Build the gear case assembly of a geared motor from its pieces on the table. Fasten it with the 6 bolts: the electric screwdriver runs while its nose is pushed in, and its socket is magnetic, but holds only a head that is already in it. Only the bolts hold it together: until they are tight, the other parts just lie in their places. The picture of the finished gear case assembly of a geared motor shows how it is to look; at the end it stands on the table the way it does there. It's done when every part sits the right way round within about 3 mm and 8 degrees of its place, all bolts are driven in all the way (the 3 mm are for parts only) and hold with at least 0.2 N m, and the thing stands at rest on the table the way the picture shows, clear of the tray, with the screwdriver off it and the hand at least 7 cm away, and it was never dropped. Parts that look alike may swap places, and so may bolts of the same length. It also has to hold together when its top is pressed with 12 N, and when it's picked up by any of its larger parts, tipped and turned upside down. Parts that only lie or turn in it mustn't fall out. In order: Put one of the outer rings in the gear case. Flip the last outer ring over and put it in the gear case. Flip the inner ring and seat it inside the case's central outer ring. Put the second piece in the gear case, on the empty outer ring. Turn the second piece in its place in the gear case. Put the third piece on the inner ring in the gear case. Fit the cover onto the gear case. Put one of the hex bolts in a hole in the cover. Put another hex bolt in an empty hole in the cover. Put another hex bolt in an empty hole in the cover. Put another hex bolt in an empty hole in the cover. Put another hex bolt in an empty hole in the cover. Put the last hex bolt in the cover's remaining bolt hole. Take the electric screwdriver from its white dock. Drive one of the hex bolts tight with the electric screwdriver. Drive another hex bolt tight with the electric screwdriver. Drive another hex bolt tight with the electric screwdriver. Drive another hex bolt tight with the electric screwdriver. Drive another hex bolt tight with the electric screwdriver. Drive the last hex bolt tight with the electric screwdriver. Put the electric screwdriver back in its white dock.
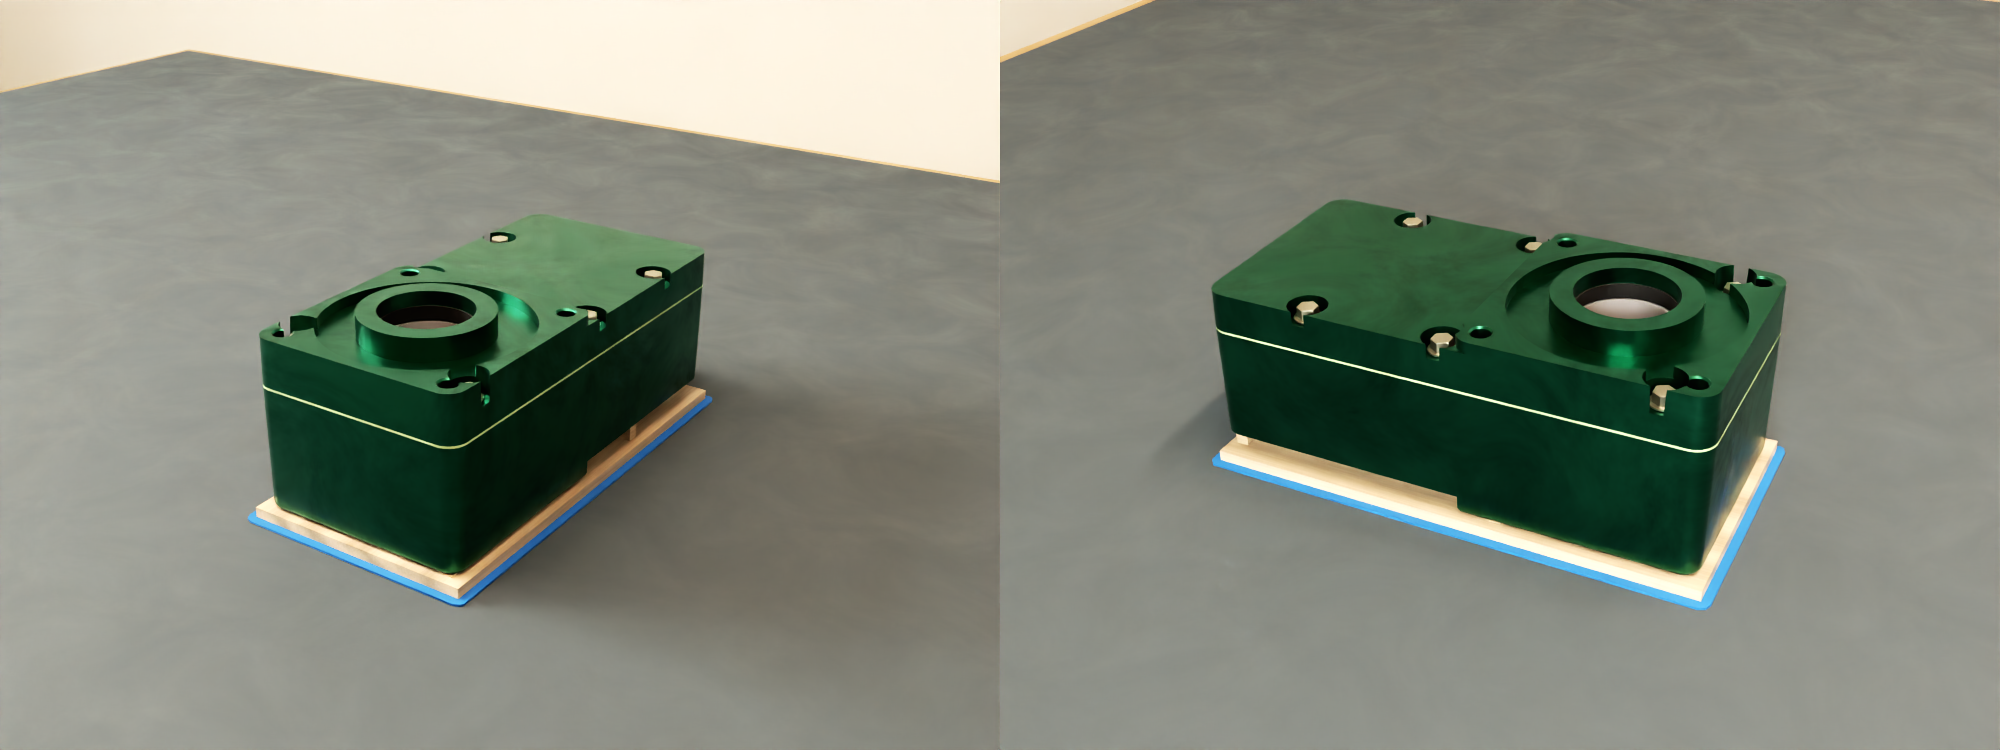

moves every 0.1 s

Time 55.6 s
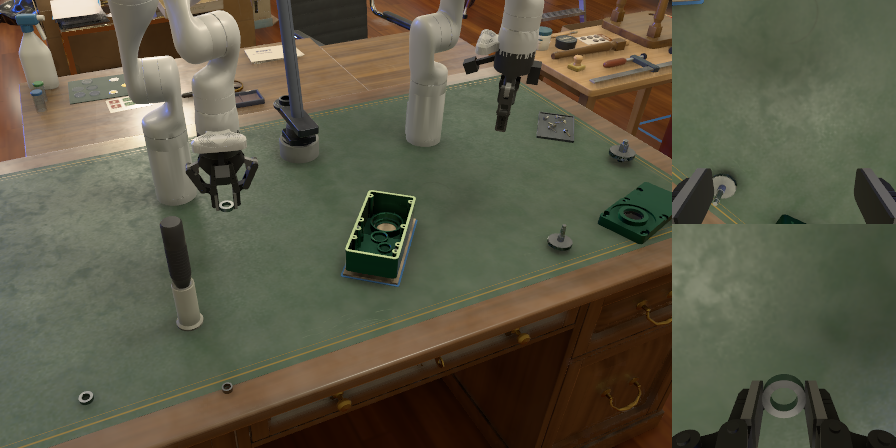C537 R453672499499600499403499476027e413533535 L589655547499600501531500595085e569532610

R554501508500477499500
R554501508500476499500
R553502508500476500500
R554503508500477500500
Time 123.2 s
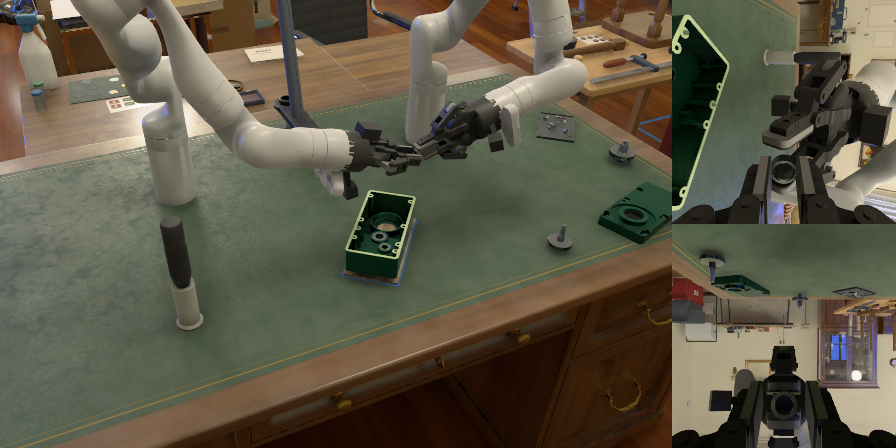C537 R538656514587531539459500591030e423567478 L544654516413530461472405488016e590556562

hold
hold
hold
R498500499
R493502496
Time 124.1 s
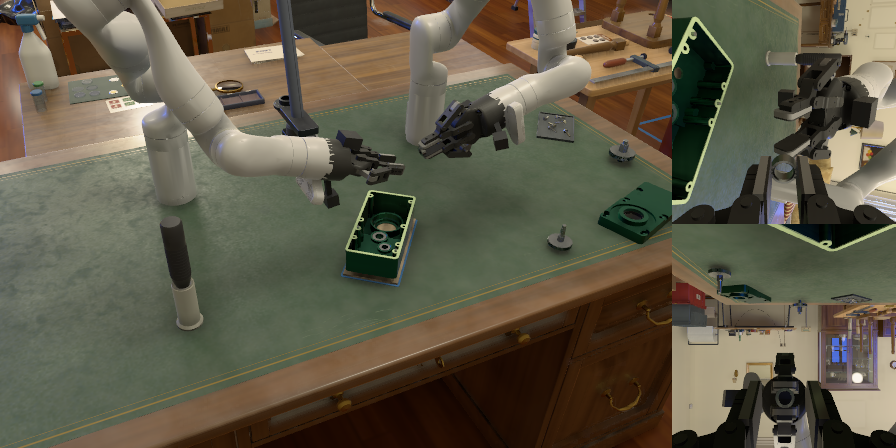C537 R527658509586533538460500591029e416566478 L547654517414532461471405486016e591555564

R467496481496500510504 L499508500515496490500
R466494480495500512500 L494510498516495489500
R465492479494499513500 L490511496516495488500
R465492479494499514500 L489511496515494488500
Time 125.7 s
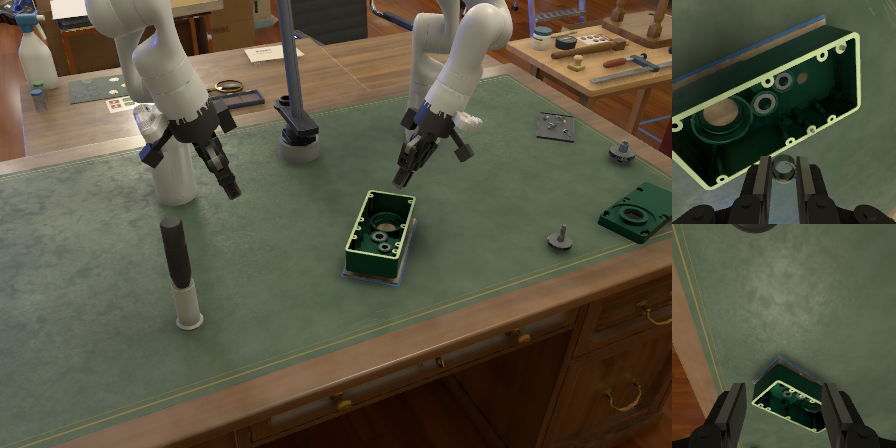C537 R455641467526596511460500592049e411535527 L534670513458589482452461421016e550541579

R454487473493500517504 L492508498507493491500
R459488474493500516500 L492508497507493491500
R467490479494500513500 L492508497507493491500
R478493486496500509500 L492509498506493491500
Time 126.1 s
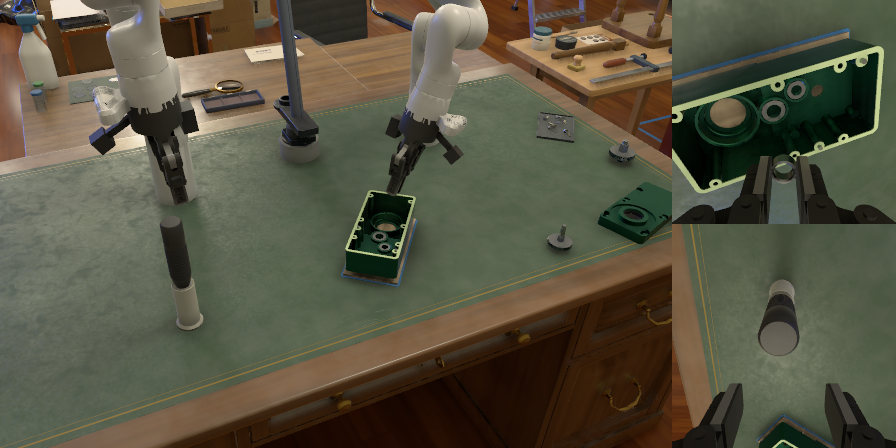C537 R438636456505600502460500592053e412535527 L531673512472595488457476413016e540543578

R488496492498499506500 L492508498506493490500e467510496
R496497496499499503500 L492509497507492489500
R500499499499500501504 L491509497507492489500
L491510497506492489500
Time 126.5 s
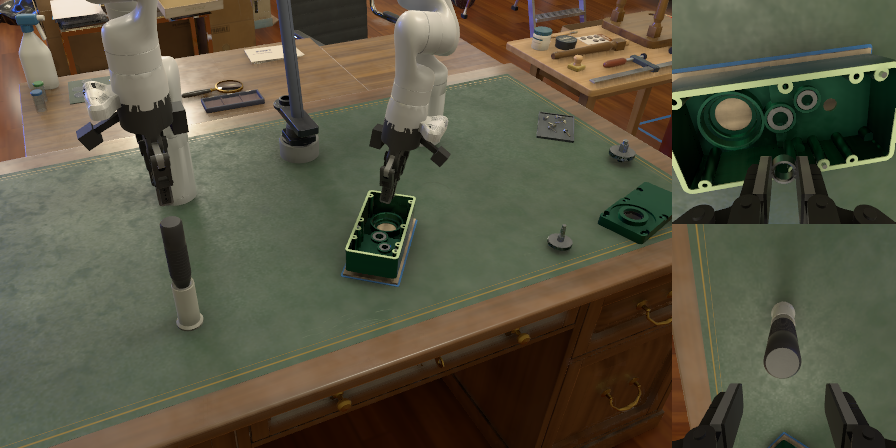C537 R435635454500600500460500591053e412535527 L527676510487599494465490407016e527548576

L492509498505492489500
R500500500500500501496 L494508498504493491500
L496505498503496494500
L498502499502498497500
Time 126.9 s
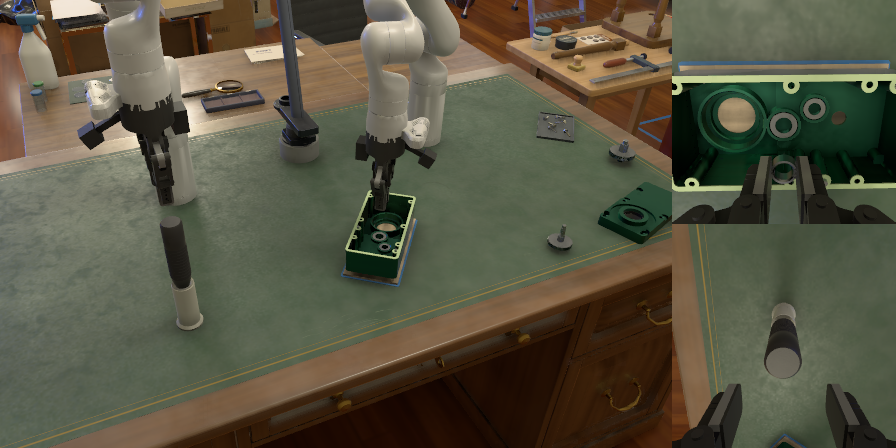C537 R435635454499600499460500591054e413535527 L525679509500600500474500404016e515555574

hold
hold
hold
hold
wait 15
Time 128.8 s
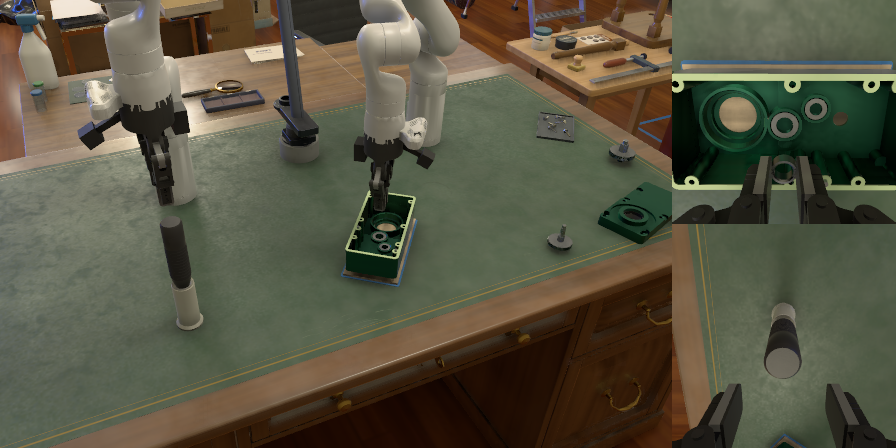C537 R435635454499600500460500591054e413535527 L524679510501600501474501403016e515555574

L500501500500500501500
L500505499500502503500
L501510499501504506500
L501517500502506510500
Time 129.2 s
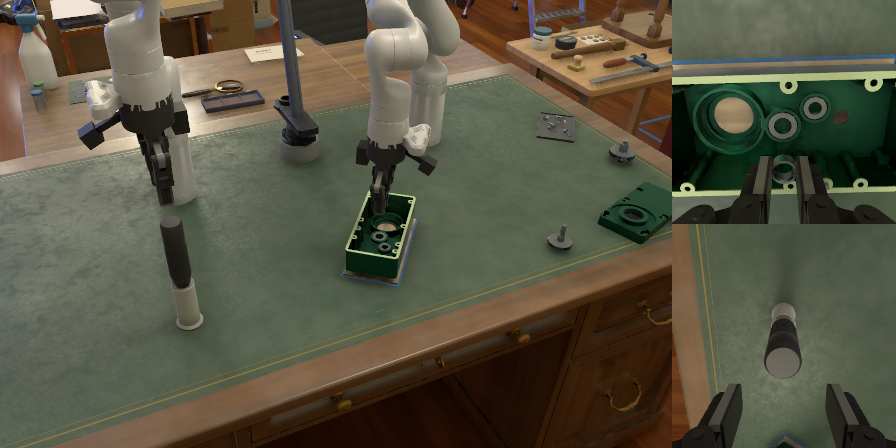C537 R435635454499600499460500591054e413535527 L525682509495600502470500405016e517555571

L500523500503507512500
L500526500502507513500
L501526501501506511500
L502522501500503507500
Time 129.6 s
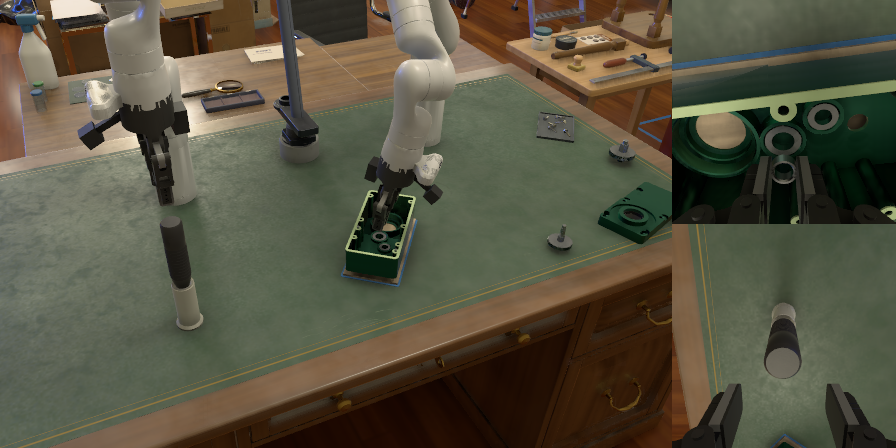C537 R435635454499600499460500591054e412535527 L525693510480598506462498408016e527559560

L500517500
L500511500
L500507501
L501503500500499500500
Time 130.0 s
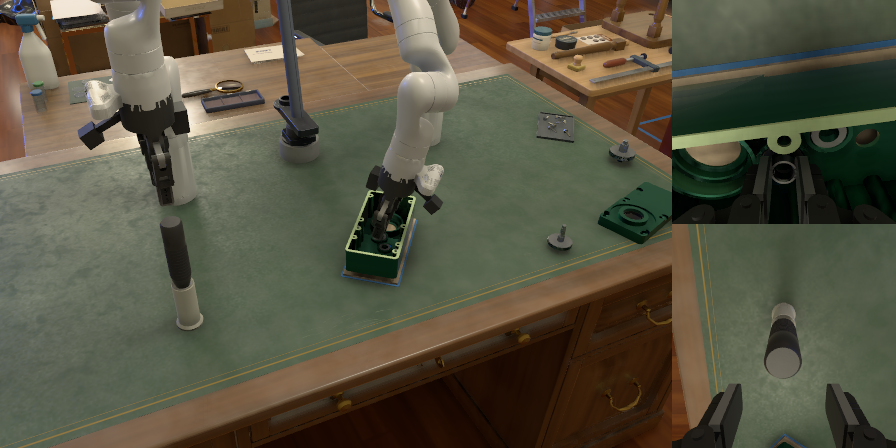C537 R435635454499600499460500591054e413535527 L525697509478597505462497408016e529561557

L501503500
L502502500501498500500
L502503500501497499500
L503503500501496499500
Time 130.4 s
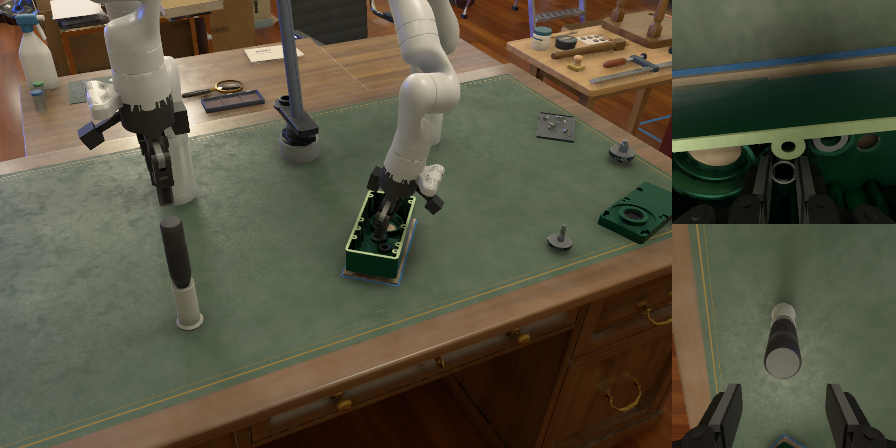C537 R435635454499600500460500591054e413535527 L525698509478597506465498406016e529561556

L502503500501496498500
L502503500500495494500
L499503501498496489500
L498503501497496486500
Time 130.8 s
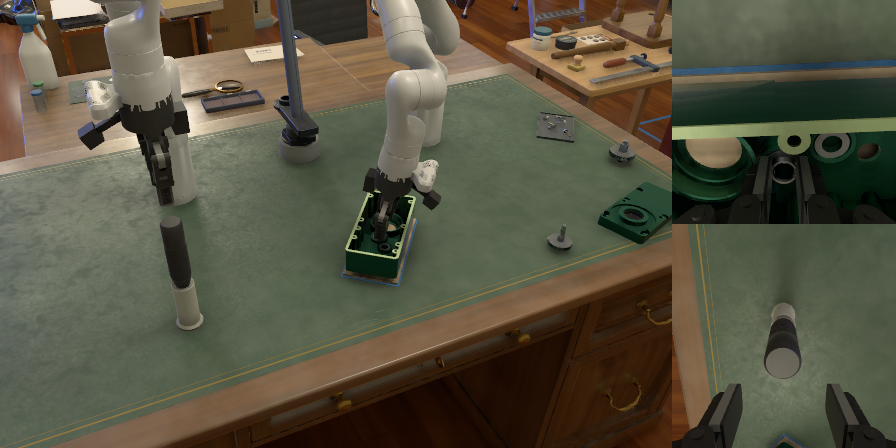C537 R435635454499600500460500591054e413535527 L525698509488599503471500404016e523562559

L498503501496496486500
L498502501497497490500
L499502501499498496515
L499502501500499499507
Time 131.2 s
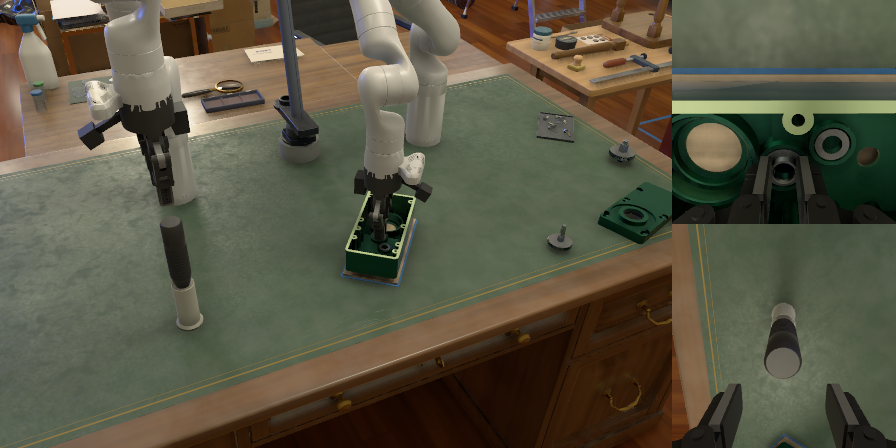C537 R435635454499600500460500591054e413535527 L525698509500600500474500403023e512563565

hold
L499501501
hold
hold
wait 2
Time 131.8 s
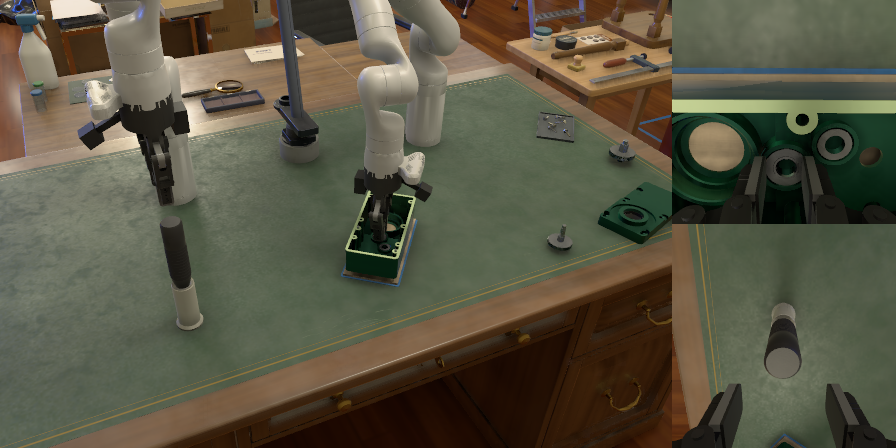C537 R435635454499600500460500591054e413535527 L525698510501600500474501403023e512563565

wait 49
L499499499
L499493499
L499481499e500492511
L499464499
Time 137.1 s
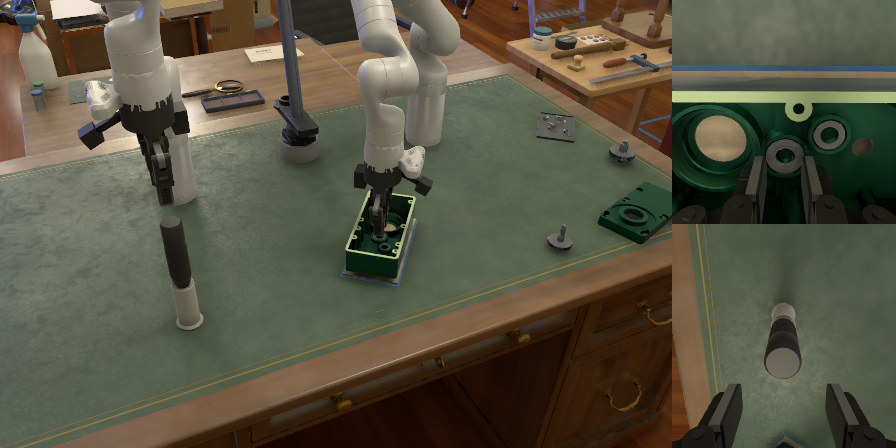C537 R435635454499600500460500591054e413535527 L525693510500600500475500403023e512562567

L505457499
L520461500
L537472501501499500500
L549485501
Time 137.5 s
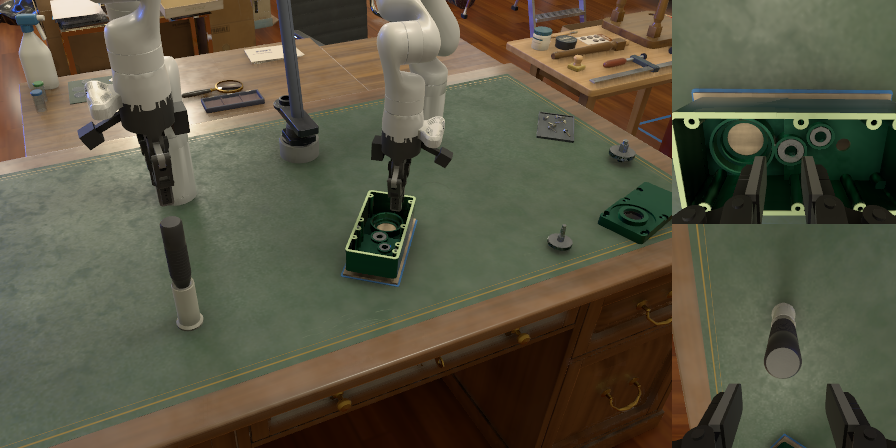C537 R435635454499600500460500591054e413535527 L535678509500600500475500403023e518554573

L553496501501498500500
L557501500
L557500499500498500500e525499486
L556499499
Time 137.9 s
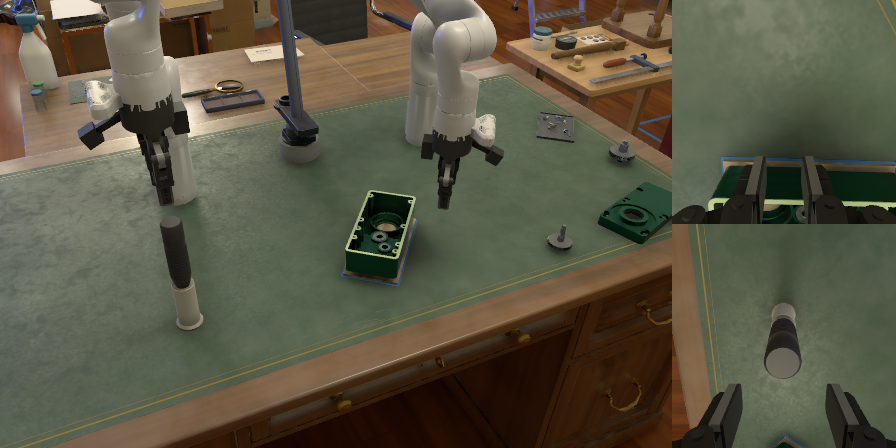C537 R435635454499600499460500591054e413535527 L559678510500600500478500403023e529552568

L555499499500499500500
L557500499500498500500
L557501499
L556502500
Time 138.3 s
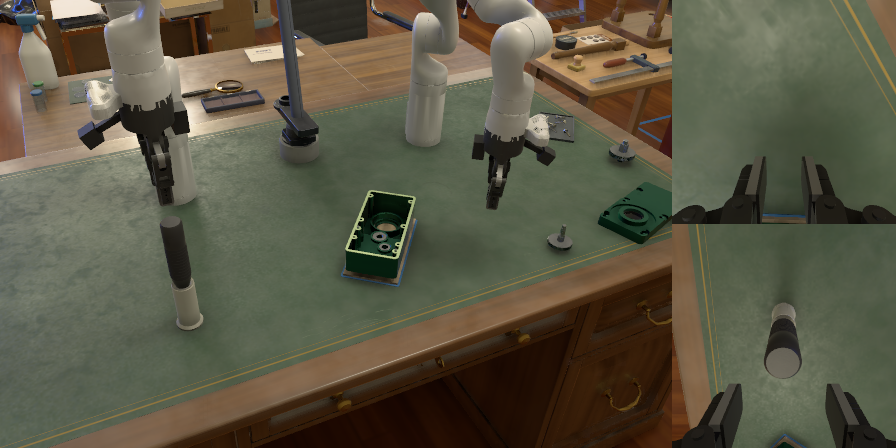C537 R435635454499600499460500591054e412535527 L582678509500600500479500402023e542553562

L555501500500498499500e527507484
L555499499
L554497498500498500500
L554498499
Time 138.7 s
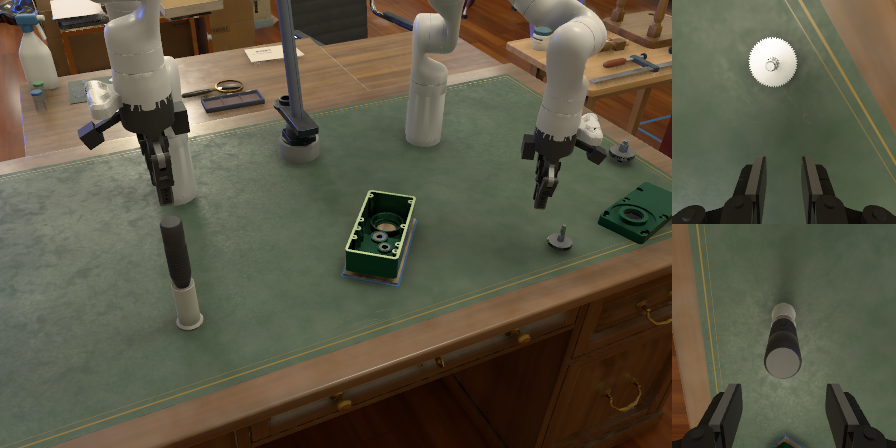C537 R435635454499600499460500591054e413535527 L606677509500600501482501402023e555556555

L545499499500499500500
L532499499
L518500500
L508500500
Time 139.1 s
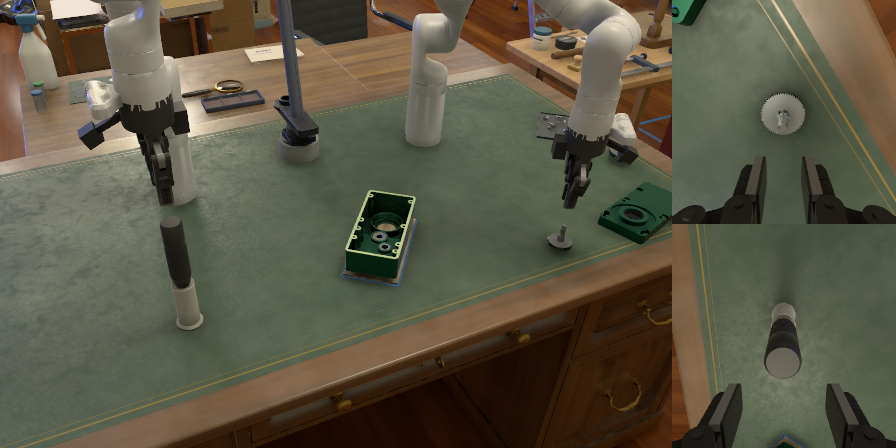C537 R435635454499600499460500591054e412535527 L618677509500600501482501402023e564559552

hold
hold
hold
hold
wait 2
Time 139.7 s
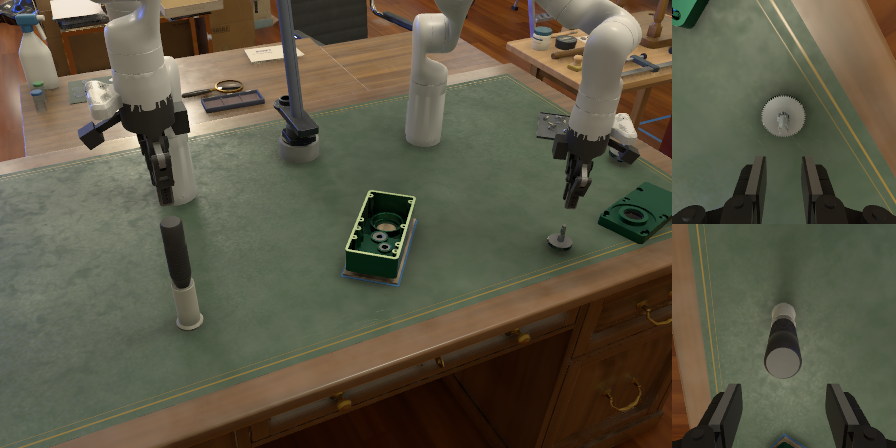C537 R435635454499600500460500591054e413535527 L618677509500600501482501402023e564559552

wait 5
L500501500
L501506500
L501513500
L502524501e502511488
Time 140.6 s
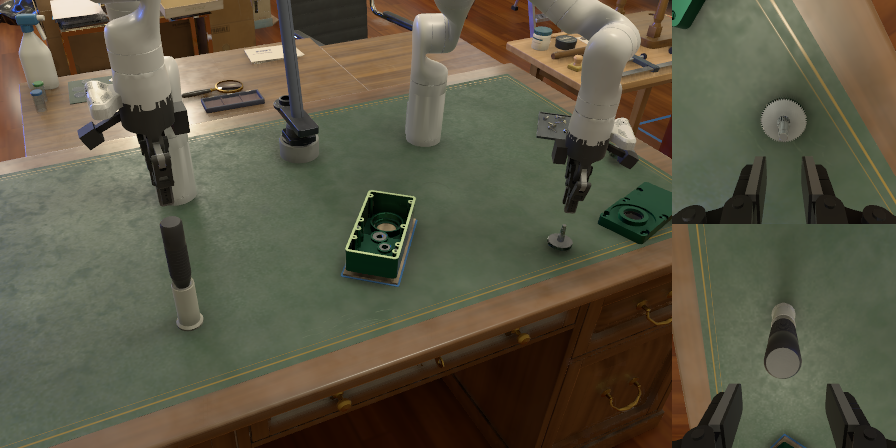C537 R435635454499600500460500591054e413535527 L618681509500600501483501402023e565560551

L502530500
L501531501
L501526501
L500521501
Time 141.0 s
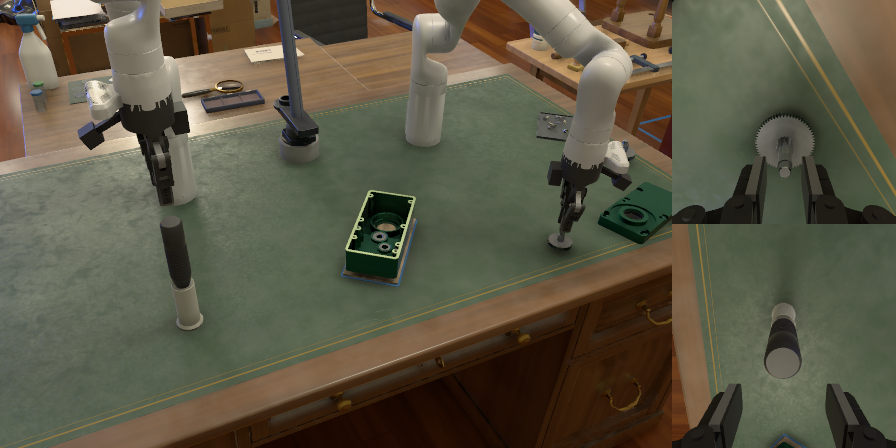C537 R435635454499600499460500591054e413535527 L619693510500600501482501402023e567566546

L500514500
L499508499
L500506500
hold
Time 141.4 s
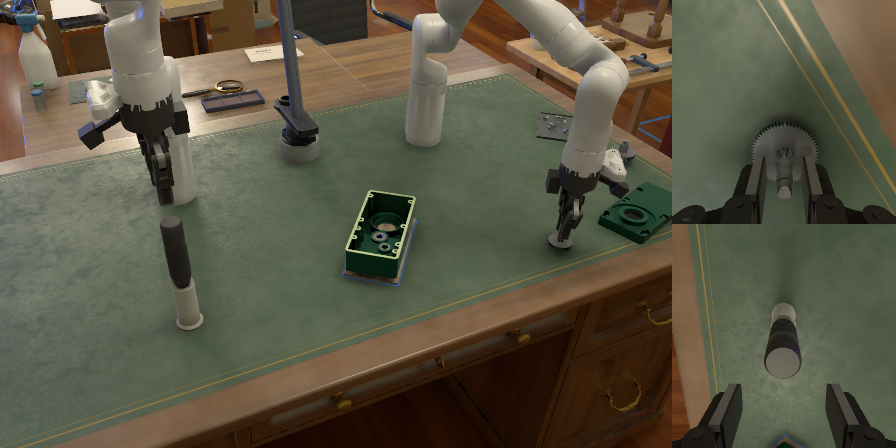C537 R435635454499600499460500591054e413535527 L619697509500600501482501402023e568568544

L500501500
L499500500500500500477
L499500500
hold
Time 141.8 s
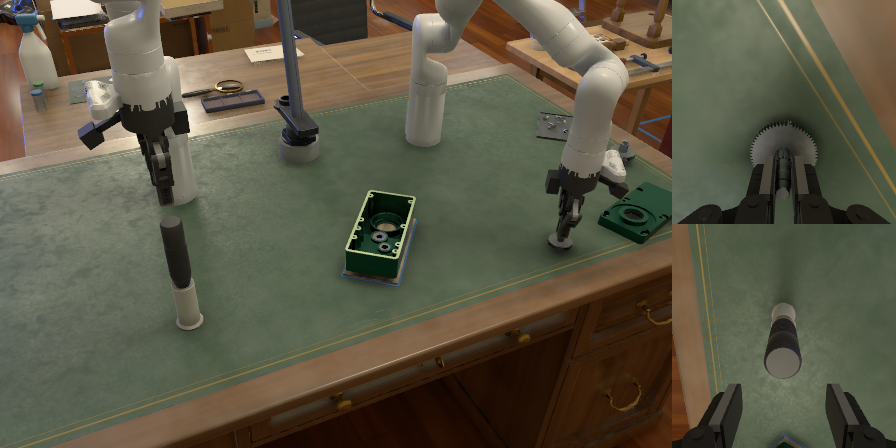C537 R435635454499600500460500591054e413535527 L618697509500600501482501402010e568568544

hold
hold
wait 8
L501496500
L501491500
